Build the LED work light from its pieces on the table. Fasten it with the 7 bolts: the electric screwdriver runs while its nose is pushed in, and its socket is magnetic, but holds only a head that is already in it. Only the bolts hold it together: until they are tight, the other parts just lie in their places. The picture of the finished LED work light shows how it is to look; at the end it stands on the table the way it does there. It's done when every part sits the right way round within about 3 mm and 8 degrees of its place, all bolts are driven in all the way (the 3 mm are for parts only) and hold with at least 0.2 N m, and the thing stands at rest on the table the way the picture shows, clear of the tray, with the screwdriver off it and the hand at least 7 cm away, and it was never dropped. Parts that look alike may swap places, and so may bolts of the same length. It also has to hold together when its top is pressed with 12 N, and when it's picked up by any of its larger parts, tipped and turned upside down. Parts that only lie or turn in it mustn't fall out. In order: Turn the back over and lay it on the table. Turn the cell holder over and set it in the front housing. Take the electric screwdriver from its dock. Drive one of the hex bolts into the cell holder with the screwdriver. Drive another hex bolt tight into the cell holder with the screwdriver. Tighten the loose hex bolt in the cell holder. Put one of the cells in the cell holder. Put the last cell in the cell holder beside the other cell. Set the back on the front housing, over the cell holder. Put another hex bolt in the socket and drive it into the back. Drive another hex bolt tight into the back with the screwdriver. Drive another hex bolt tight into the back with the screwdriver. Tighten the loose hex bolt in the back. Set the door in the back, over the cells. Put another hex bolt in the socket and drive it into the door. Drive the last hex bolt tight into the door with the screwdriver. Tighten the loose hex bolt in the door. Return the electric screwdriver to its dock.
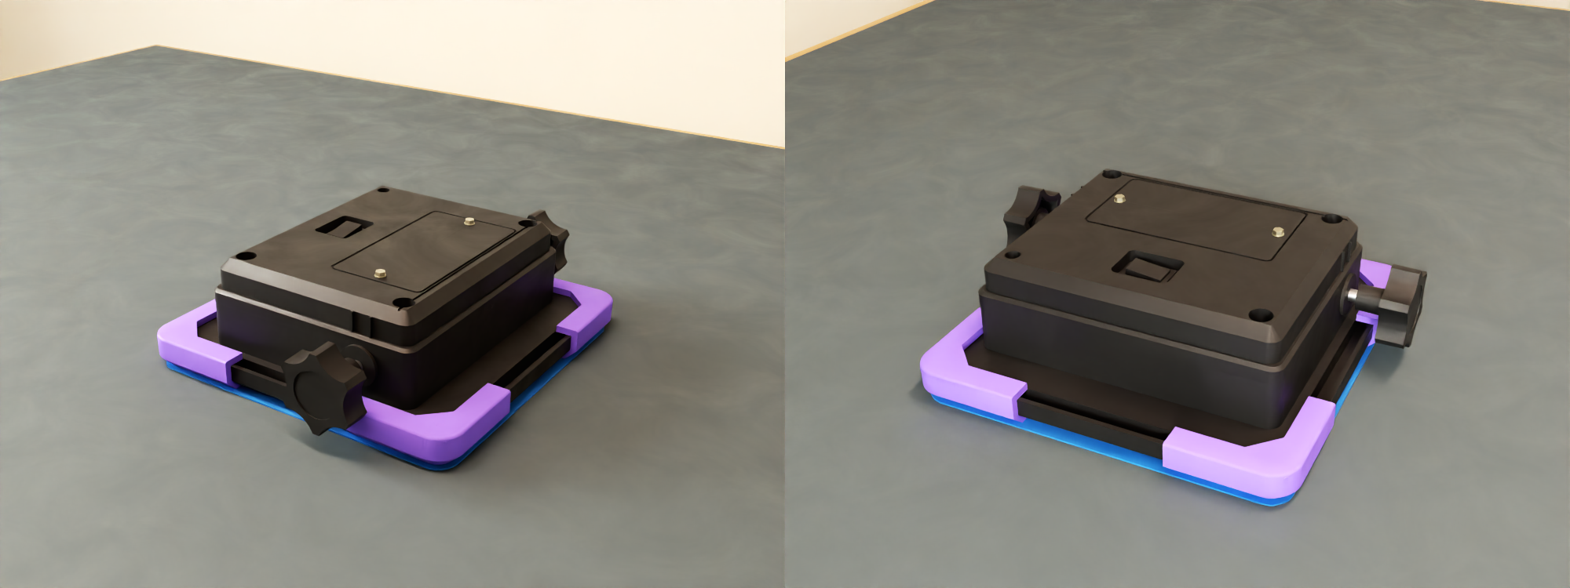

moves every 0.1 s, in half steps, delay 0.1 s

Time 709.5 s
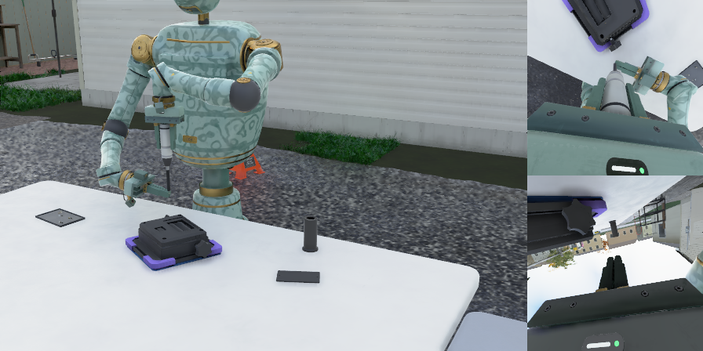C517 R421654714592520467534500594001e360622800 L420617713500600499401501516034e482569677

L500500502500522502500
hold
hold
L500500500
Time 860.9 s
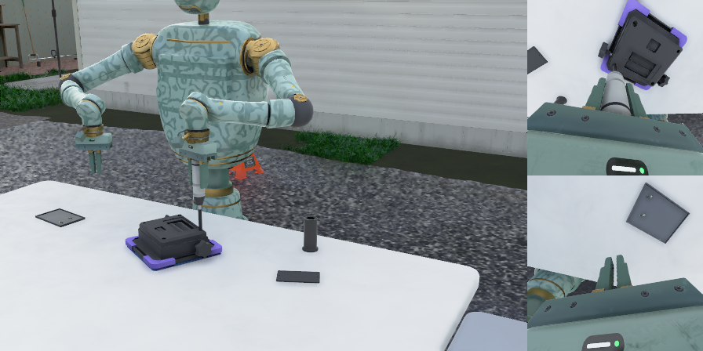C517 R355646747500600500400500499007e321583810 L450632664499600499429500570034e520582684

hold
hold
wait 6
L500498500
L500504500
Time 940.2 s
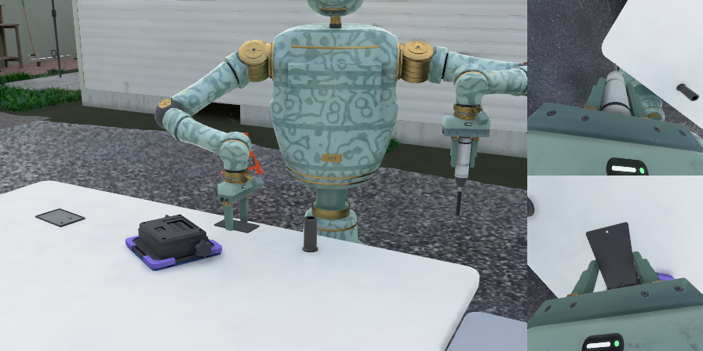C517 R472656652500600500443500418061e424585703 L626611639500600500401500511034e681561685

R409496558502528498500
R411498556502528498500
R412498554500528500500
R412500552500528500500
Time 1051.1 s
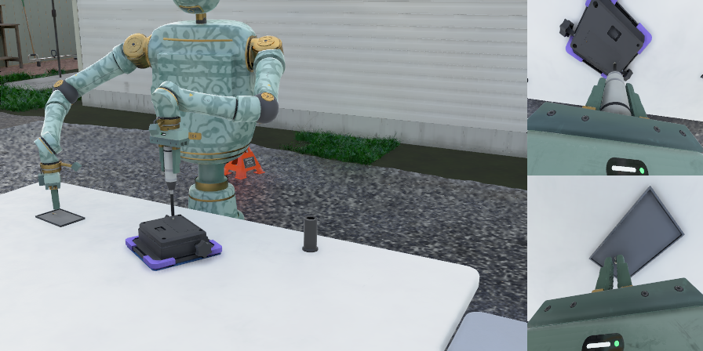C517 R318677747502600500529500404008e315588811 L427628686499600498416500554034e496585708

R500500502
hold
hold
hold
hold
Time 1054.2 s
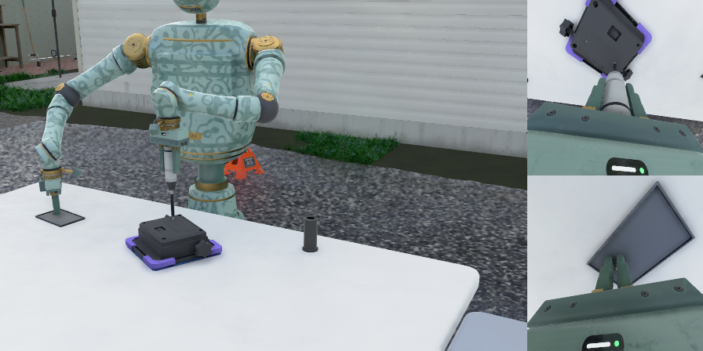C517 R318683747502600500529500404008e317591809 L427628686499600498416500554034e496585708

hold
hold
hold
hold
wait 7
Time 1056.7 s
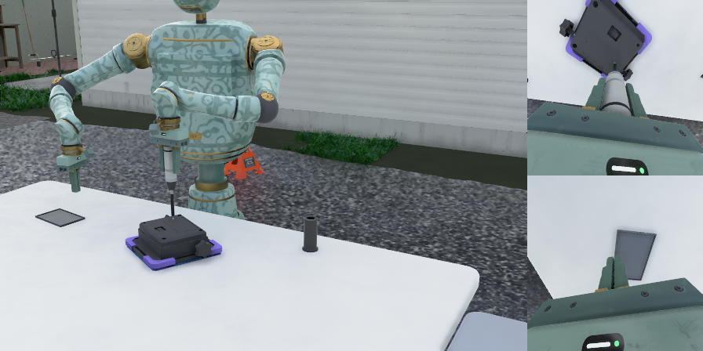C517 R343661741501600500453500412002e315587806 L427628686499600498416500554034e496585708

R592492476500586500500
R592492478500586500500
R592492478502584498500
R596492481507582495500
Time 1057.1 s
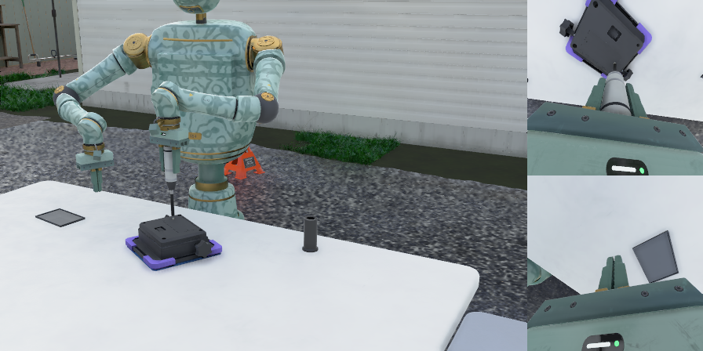C517 R362659737500600500411500455002e321593796 L427628686499600498416500554034e496585708

R598494481516580490500
R599494483525578481500
R599496483532570470500
R597496487537564463500 L500494500
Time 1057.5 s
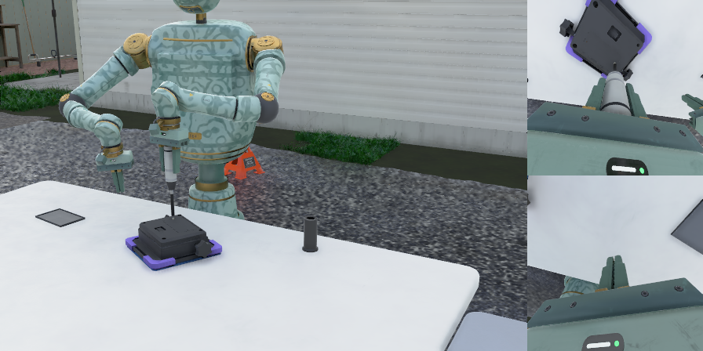C517 R383658733516598513402515510002e330598783 L427628686499600498416500554034e496585708

R597494487540560457500 L500480500
R595492487543560453500 L500460500
R593492485543560453500 L501438504500496500500
R587492482541558455500 L504424517500492500500
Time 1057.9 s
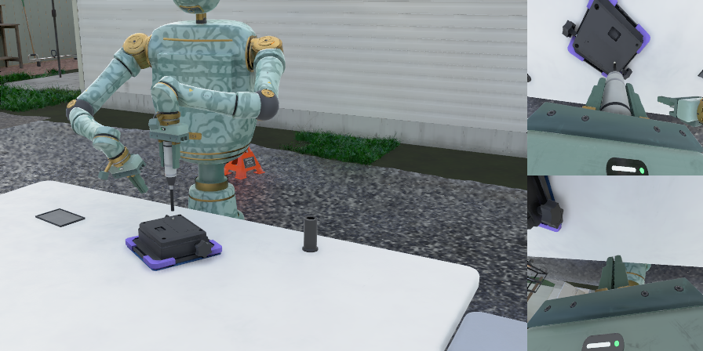C517 R403657730554580527424532557002e338602778 L427620686499600498415500553034e496580706

R586492480541558455500 L518434545500478500500
R586494478541560455500 L531456571500464500500e540460487
R584492477541560455500 L538478590502456498500
R582490475541560455500 L537488598502454498500
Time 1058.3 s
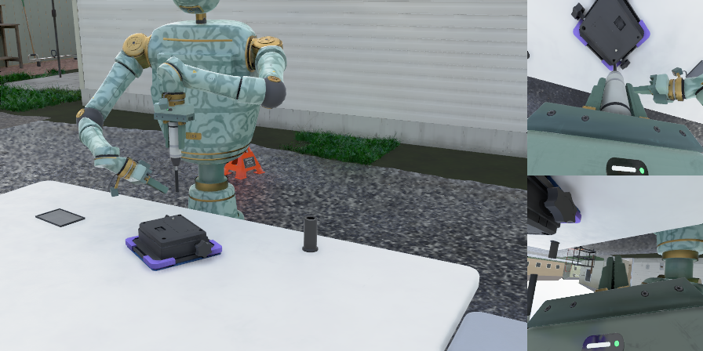C517 R421655725585550518465527590002e346610780 L432611699499600497406500533034e503570703

R577490472538558457500 L533492593502456498500e531472496
R568492475536554461500 L529496583502460500500
R553496479528544470500 L521508555502472500500
R536500487519530478500 L510518530502486500500
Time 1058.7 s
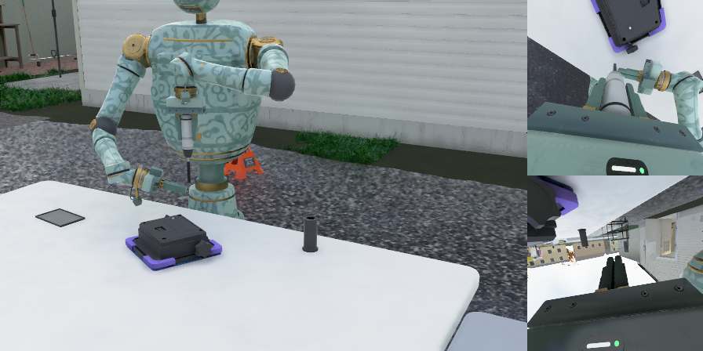C517 R436653720597523493506505600002e356619787 L438611715499600498400500507034e508566703

R517502492510516489500 L502514512
hold
R498500502500502500500
hold
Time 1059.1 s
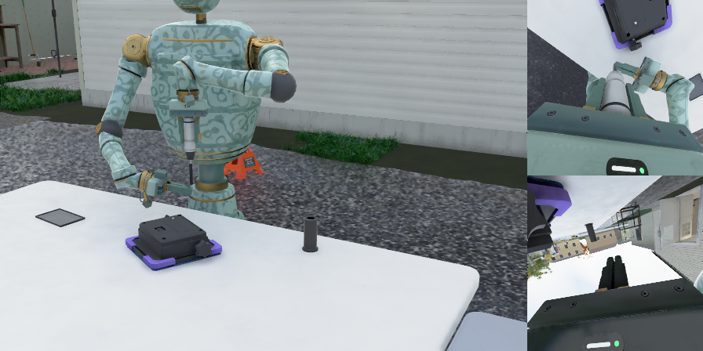C517 R438654719597519487513500599002e358621789 L438613716500600498400500505034e509567703

R500500502
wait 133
L500500502
L499504506
L499506510
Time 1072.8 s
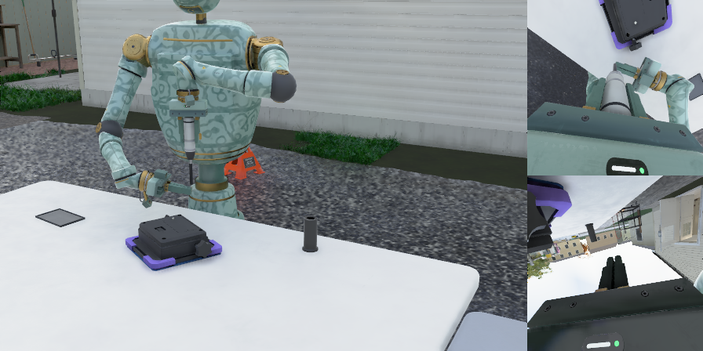C517 R438654719597519487513500599002e358621789 L438613717500600498400500505034e509568703

L499506510
R500498500 L497506508
L497506504
L500504502
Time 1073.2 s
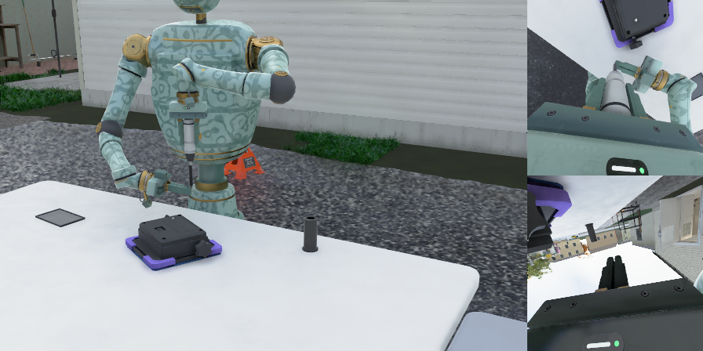C517 R438654719597519487513500599002e358621789 L438615718500600498400500505034e508569703

L502502500
L502502500500510500500
L502502502500530498500e499516504
L502500502498548498500
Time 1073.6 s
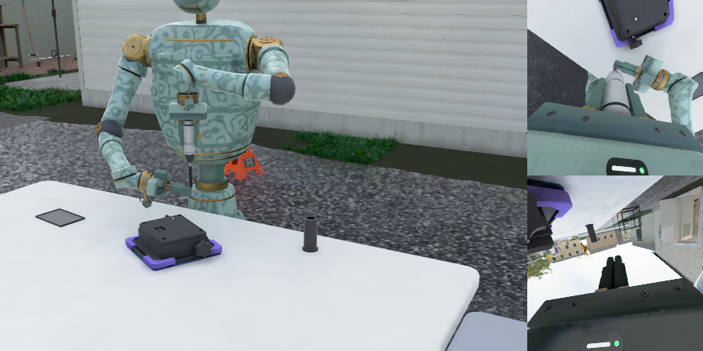C517 R438654719597519487513500599002e358621789 L438616718499600499401500510034e508571704

L502500502500556500500
R500496502 L502502502500556500500
L500502502500554500500e499522506
L500502502500554500500
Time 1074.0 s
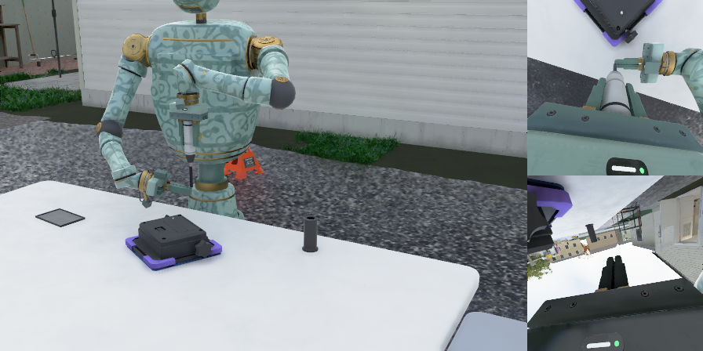C517 R438654719597519487513500599001e358620789 L438616718499600499412500548034e508574705

L500500500500554500500
L500500500500556500500e497522508
L500500500500554500500
L500502502498554500500
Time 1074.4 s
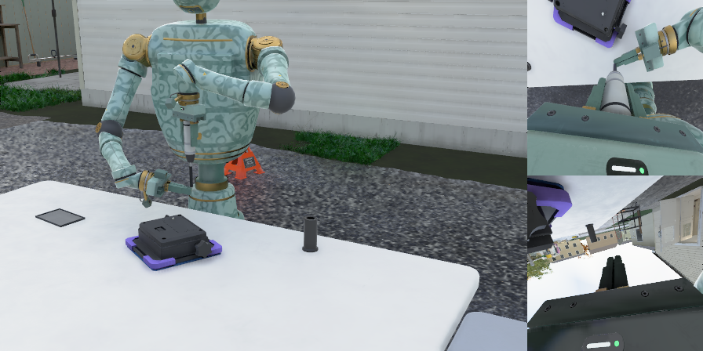C517 R438654719597519487513500599001e358620789 L438616718498600499438500579034e508578706

L500502502498554500500
L502502502500556500500e497524508
L502502500500554500500
L500502500500532500500
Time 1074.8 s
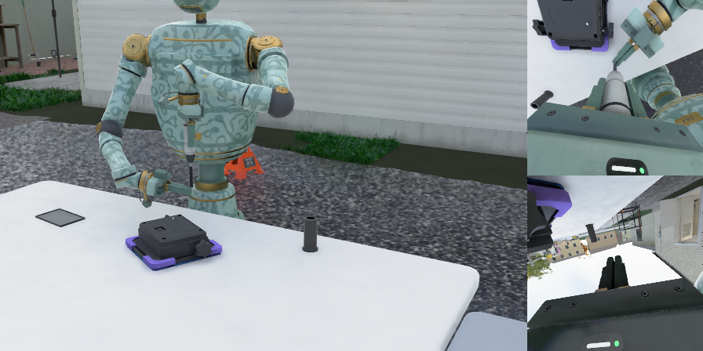C517 R438654719597519487513500599002e357621789 L438616718498600500474499596034e507583707

L500500500498498498500
L500500500498480500500
hold
L502500500500494500500
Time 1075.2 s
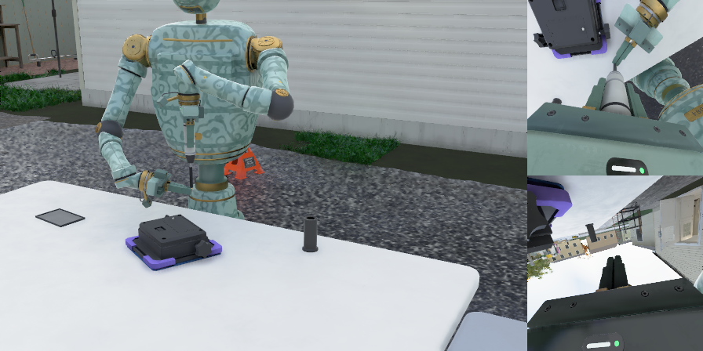C517 R438654719597519487513500599001e357621789 L438616718498600500474500597034e508582707

hold
hold
hold
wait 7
R500498502500500500514
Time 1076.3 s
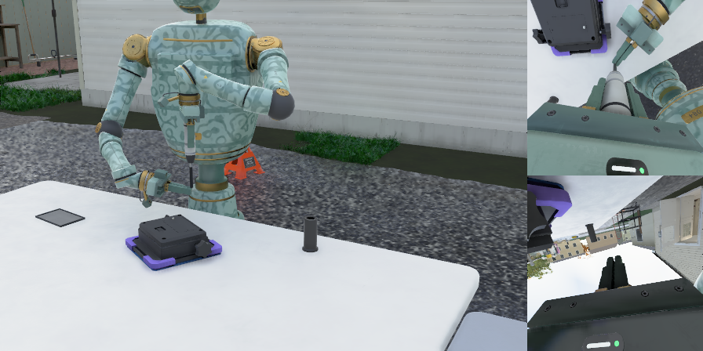C517 R438654719597519487513500599002e357621789 L438616718498600500473499596034e508582707

R500498502500500500509
R500500502
hold
R498500502 L500494500
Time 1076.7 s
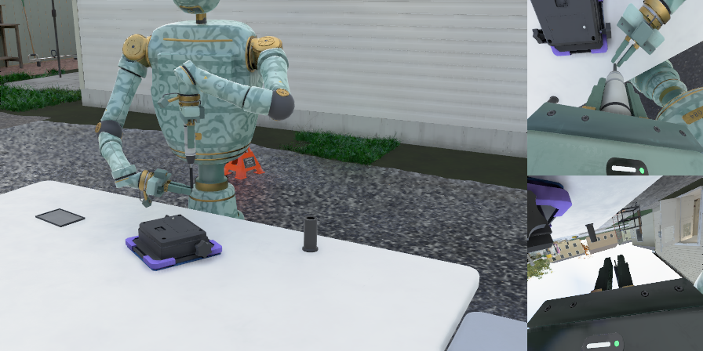C517 R438654719597519487513500599011e357621789 L438617718498600500473500596034e508582707

R486502502 L499486494500498500500
R469502504498500500500 L499478482500492500500
R444502510494494503500 L500482454500482500500e505488497
R425500518488484511500 L504492426498472500500
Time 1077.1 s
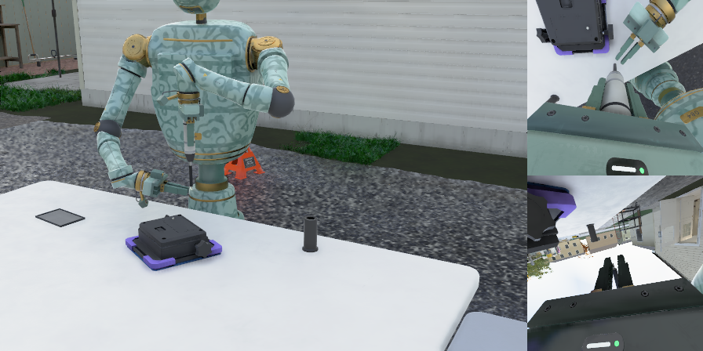C517 R431654720597520488512502599011e354620791 L438614713498600500467500594034e508580706

R418496525477468521500 L505498408500466500500
R419494533465452532500 L504498400500462500500e498496498
R420492537460444539500 L504498400498460500500
R424494538458442541500 L503498406498460500500
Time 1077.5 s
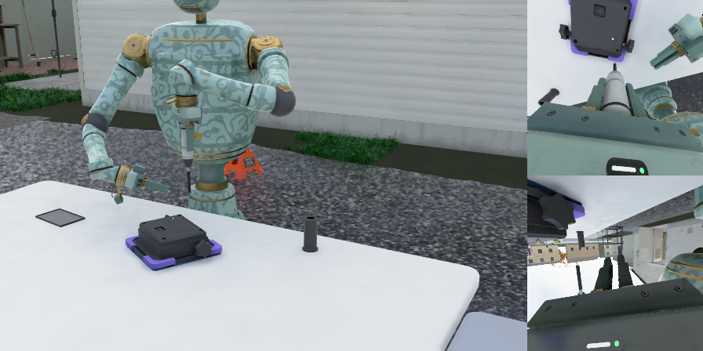C517 R414653726591539510480523595011e343612787 L439614693499600500443499582034e508579706

R422492538458440539500 L505496404498462500500
R418490537458440539500 L508498402498462500500e476498499
R417488533458440541500 L509500404498462500500
R415490529458440541500 L508504416498466500500
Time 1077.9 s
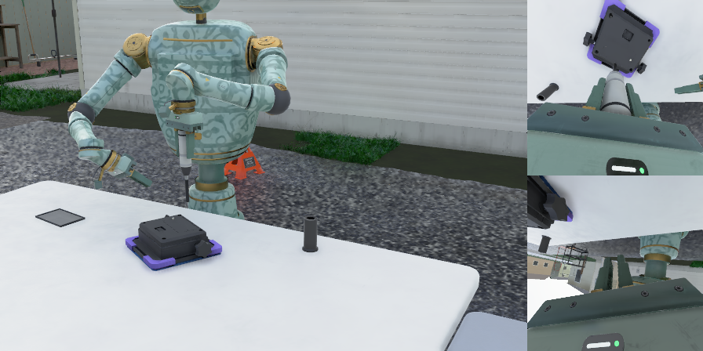C517 R397652733568569527436537568011e333602785 L440614673499600500423499563034e503577705

R414490526458440541500e464466509 L504516442496476499500
R412490524458442541500 L500528470496486501500
R410488524458442541500 L499534490
R412484524458442541500 L500534498
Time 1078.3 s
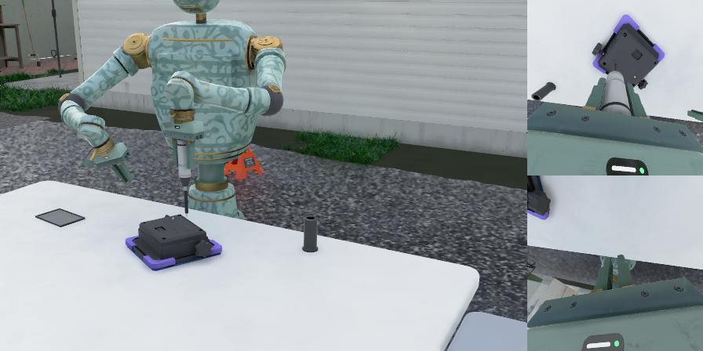C517 R379650738533592523407528524011e325595789 L440620664499600498416500554034e499580706

R418484521460444539500 L500528500
R427484520463448535500 L500522500
R443488514472460526500 L500512502
R464490509481474518500
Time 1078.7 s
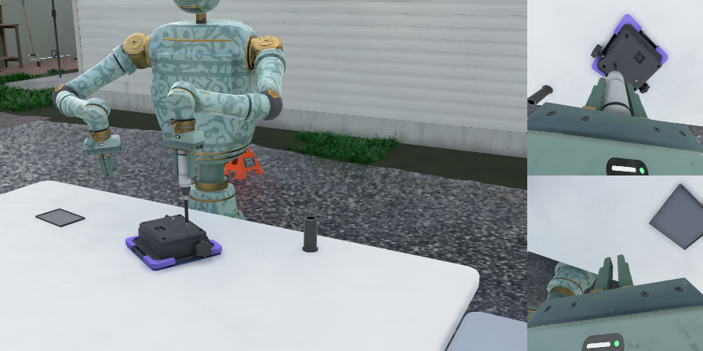C517 R364647742504600504401505484011e319590798 L440625664499600498416500554034e499582707

R483496504491486509500
hold
hold
L500496500
R502498502
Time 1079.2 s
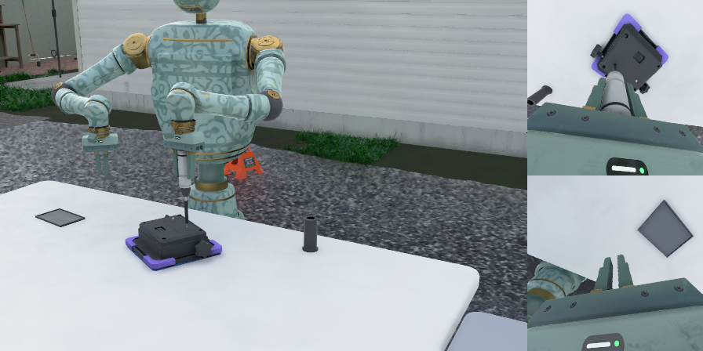C517 R362646742500600500403500478011e318589800 L440625664499600498416500554034e499583707

hold
hold
hold
hold
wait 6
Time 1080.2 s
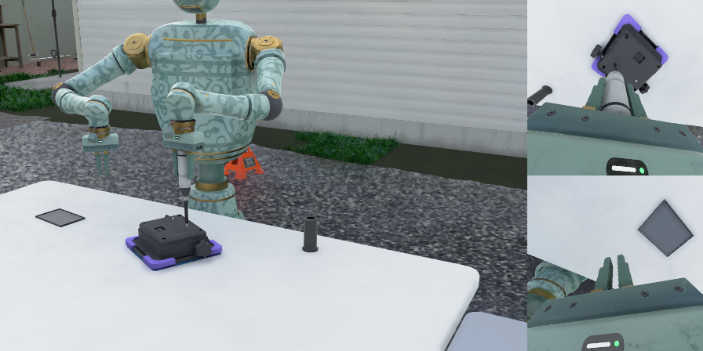C517 R362646743501600500402501478011e318589800 L440625664499600498416500554034e499582707

hold
hold
hold
hold
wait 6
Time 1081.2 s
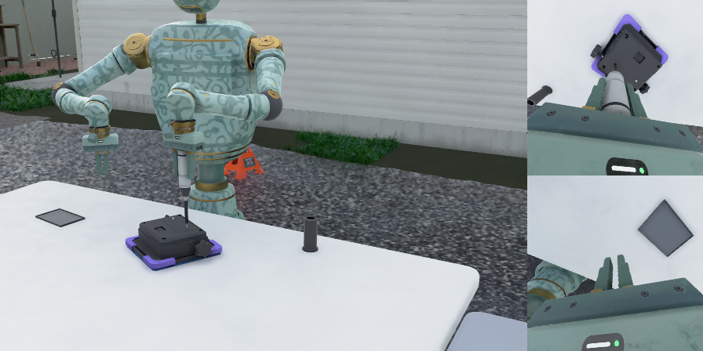C517 R362646743501600500402501478011e318589800 L440625664499600498416500554034e499582707

hold
hold
hold
hold
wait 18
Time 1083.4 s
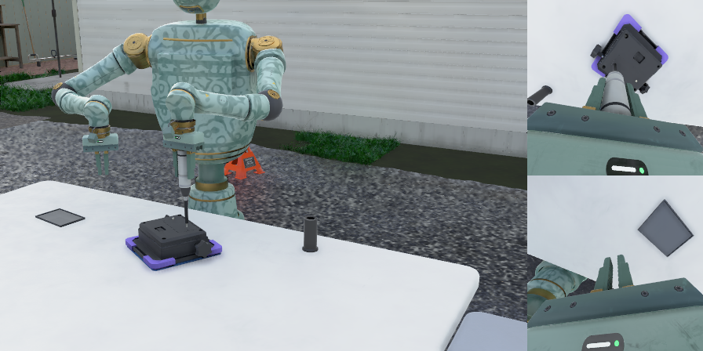C517 R362646743501600500402501478011e318589800 L440625664499600498416500554034e499582707

hold
hold
hold
hold
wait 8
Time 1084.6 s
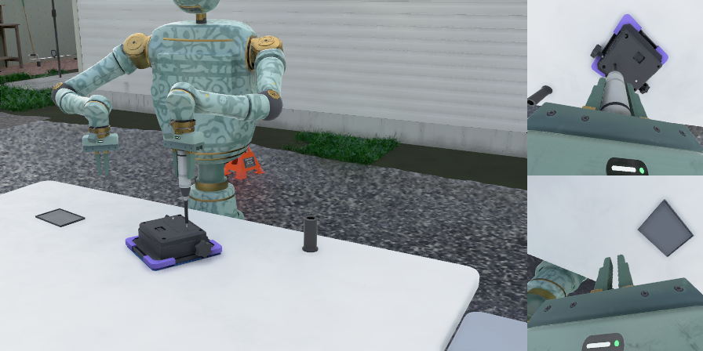C517 R362646743501600500402501478011e318589800 L440625664499600498416500554034e499582707

hold
hold
hold
hold
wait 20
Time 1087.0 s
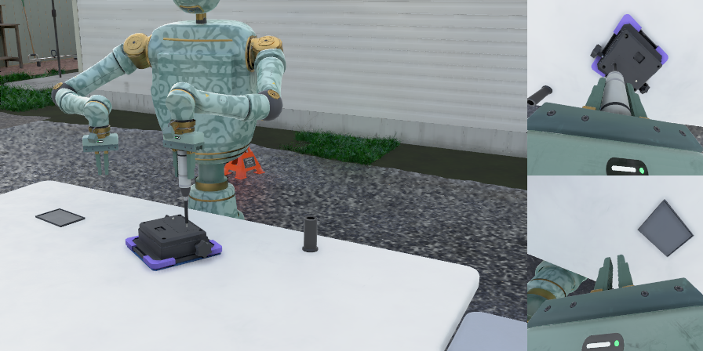C517 R362646743501600500402501478011e318589800 L440625664499600498416500554034e499582707

hold
hold
hold
hold
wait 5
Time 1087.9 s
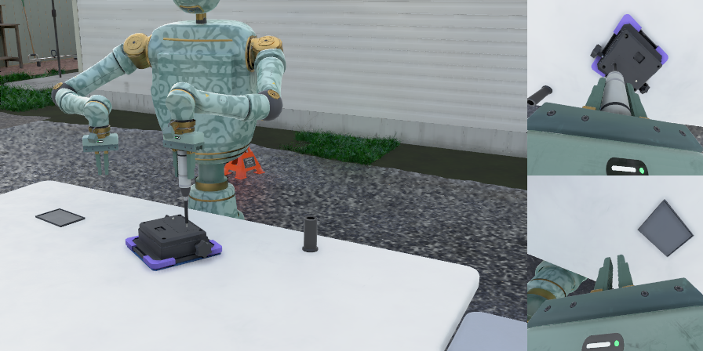C517 R362646743501600500402501478011e318589800 L440625664499600498416500554034e499582707

hold
hold
hold
hold
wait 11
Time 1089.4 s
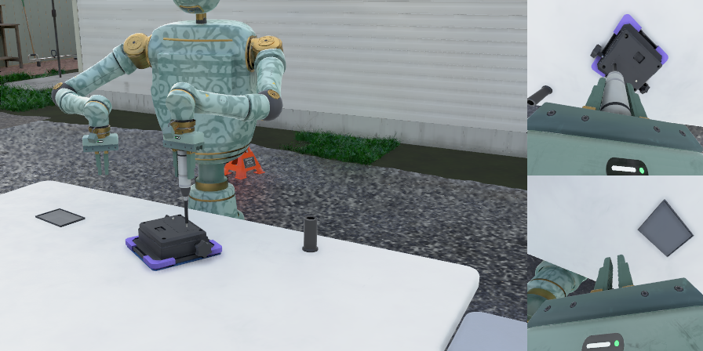C517 R362646743501600500402501478011e318589800 L440625664499600498416500554034e499582707

hold
hold
hold
hold
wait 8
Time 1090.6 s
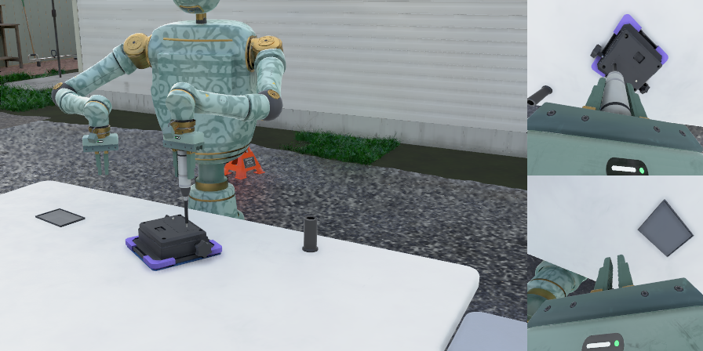C517 R362646743501600500402501478011e318589800 L440625664499600498416500554034e499582707

hold
hold
hold
hold
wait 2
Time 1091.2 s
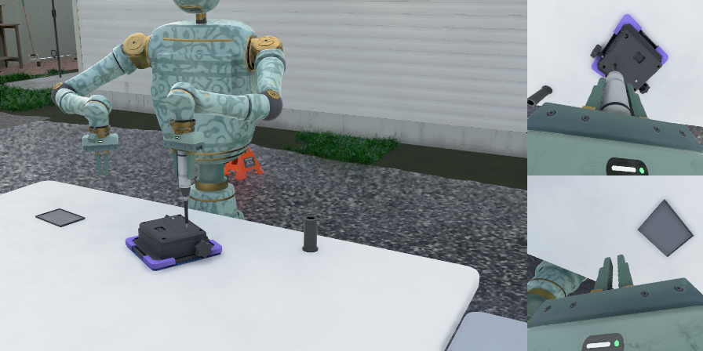C517 R362646743501600500402501478011e318589800 L440625664499600498416500554034e499582707

hold
hold
hold
hold
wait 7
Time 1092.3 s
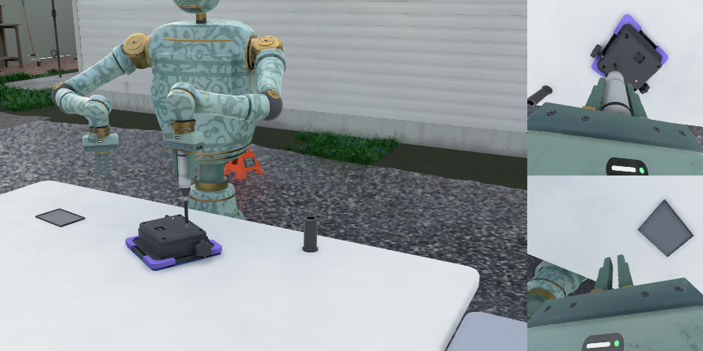C517 R362646743501600500402501478011e318589800 L440625664499600498416500554034e499582707

hold
hold
hold
hold
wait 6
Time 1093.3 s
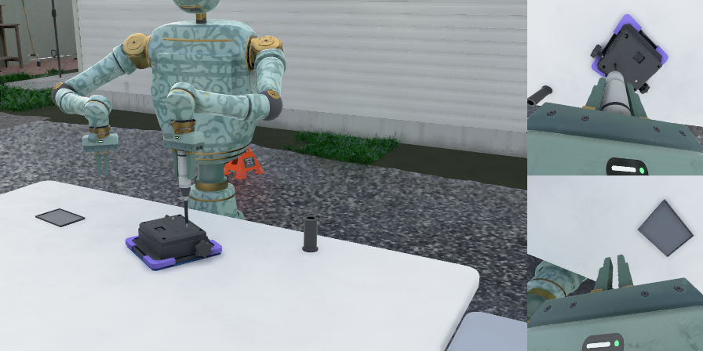C517 R362646743501600500402501478011e318589800 L440625664499600498416500554034e499582707

hold
hold
hold
hold
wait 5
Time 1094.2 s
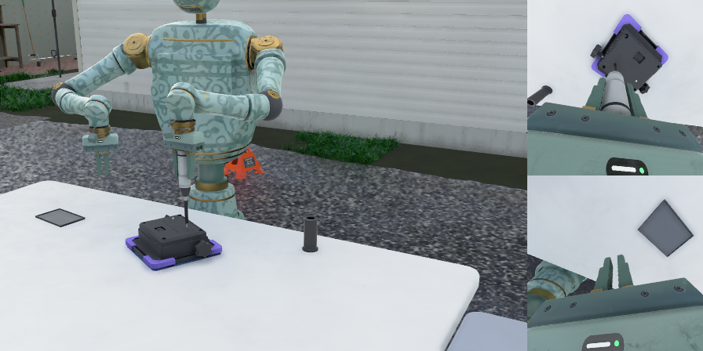C517 R362646743501600500402501478011e318589800 L440625664499600498416500554034e499582707

hold
hold
hold
hold
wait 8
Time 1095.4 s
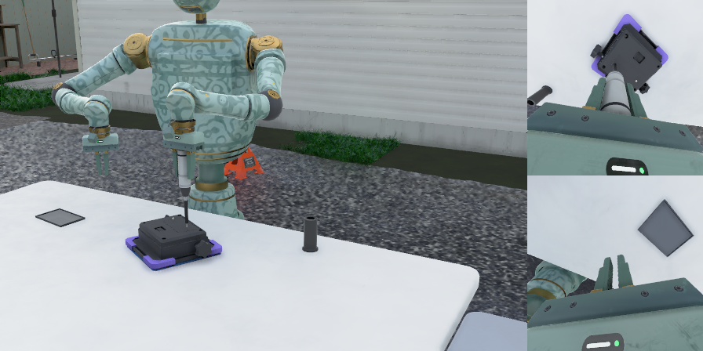C517 R362646743501600500402501478011e318589800 L440625664499600498416500554034e499582707

hold
hold
hold
hold
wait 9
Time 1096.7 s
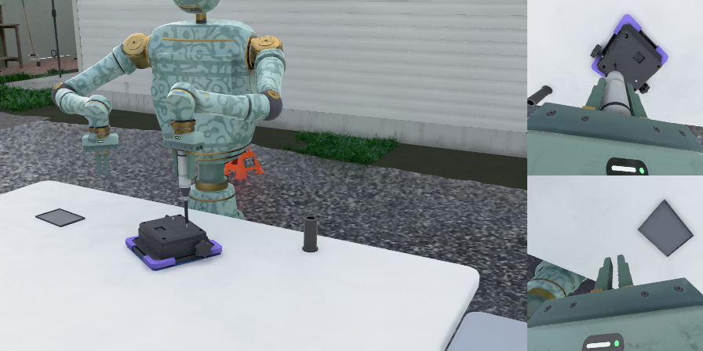C517 R362646743501600500402501478011e318589800 L440625664499600498416500554034e499582707

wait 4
L502502502
L501510504
L503512505
L504508503
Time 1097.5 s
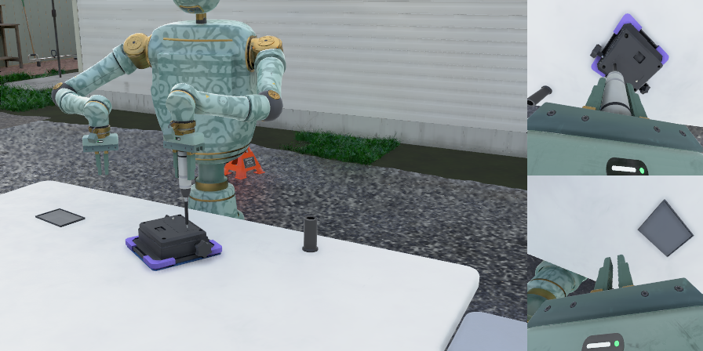C517 R362646743501600500402501478011e318589800 L440627664499600498416500554034e499584708

L502504502
L500502502
hold
hold
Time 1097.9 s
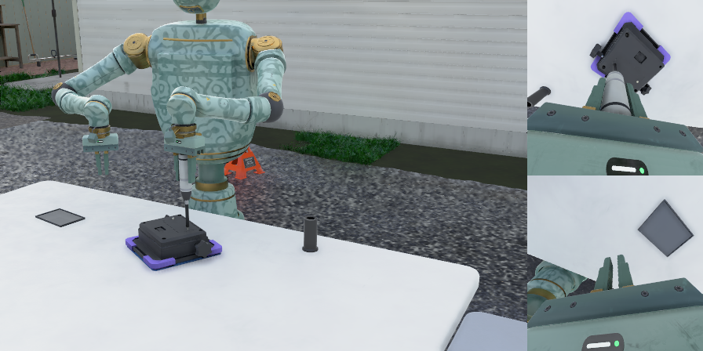C517 R362646743501600500402501478011e318589800 L441628665499600498416500554034e499584708

hold
hold
hold
hold
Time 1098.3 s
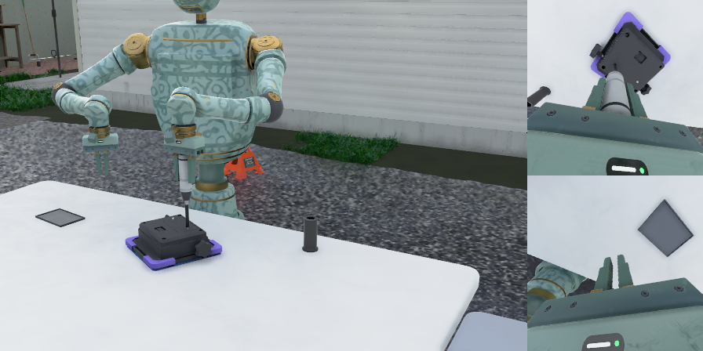C517 R362646743501600500402501478011e318589800 L441628665499600498416500554034e499584708

hold
hold
hold
hold
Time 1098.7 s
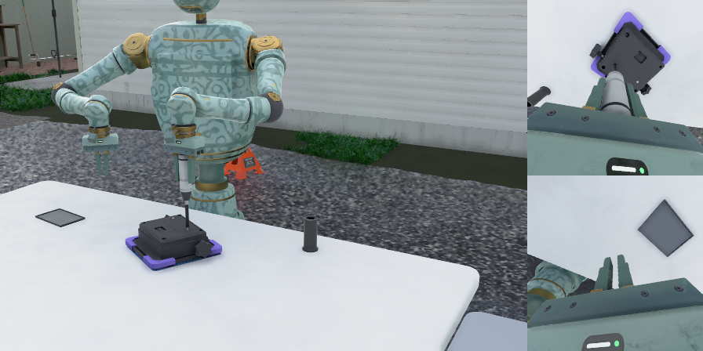C517 R362646743501600500402501478011e318589800 L441628665499600498416500554034e499584708

hold
L500498500
L500500500
L502502502
L502504502
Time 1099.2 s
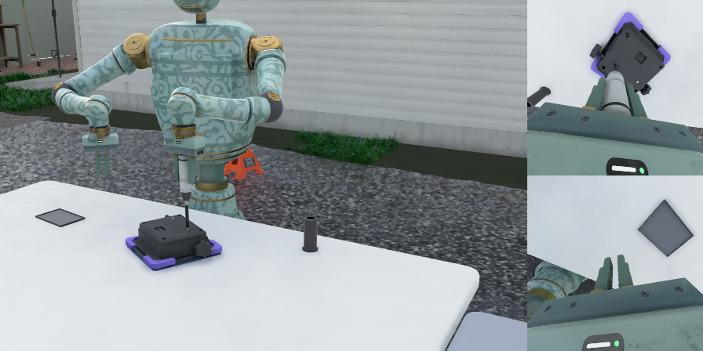C517 R362646743501600500402501478011e318589800 L441629665499600498416500554034e499585708

L502506502
L502508502
L502512502502500498500
R500500500
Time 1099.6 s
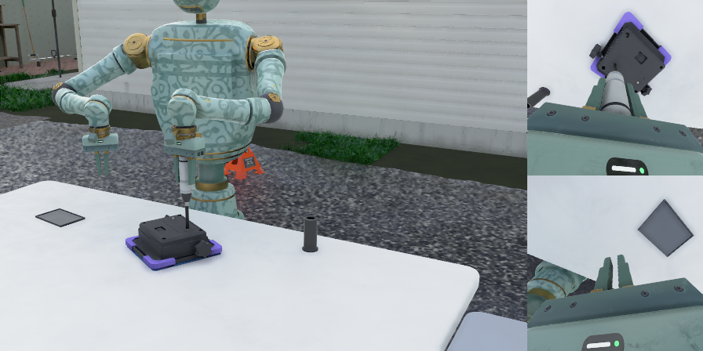C517 R362646743500600500402500478011e318589800 L441630665499600497416500554034e499585708

hold
hold
L504506503
hold
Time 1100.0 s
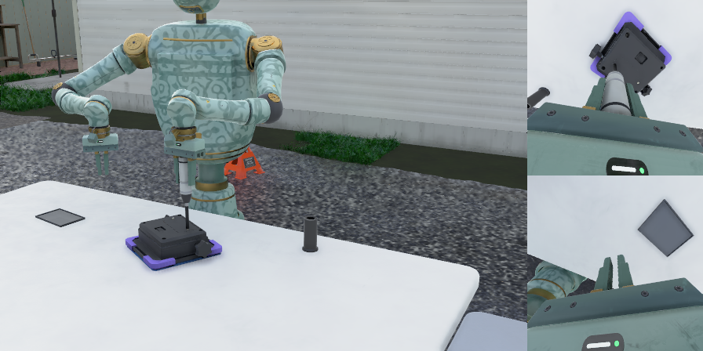C517 R362646743501600500402501478011e318589800 L441630665499600498416500554034e499585708

hold
L502508502
L501508504
L499506504
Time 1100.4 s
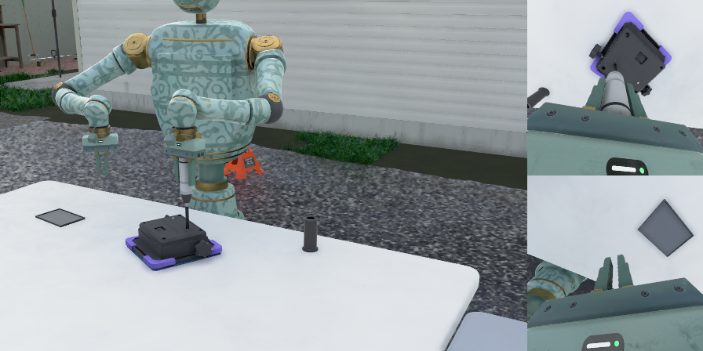C517 R362646743501600500402501478011e318589800 L441630664499600498416500554034e499585708

hold
hold
L502506502
hold
